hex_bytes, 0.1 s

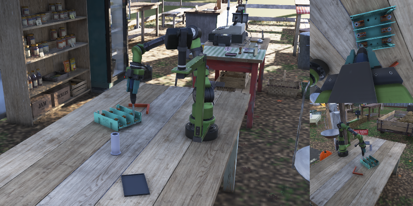R -120 582 1875, -16 97 -18, -73 0 68, 37. Camera 771, 0 33 94, 100 -1 0

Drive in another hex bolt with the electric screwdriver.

80F805807800800800B4F
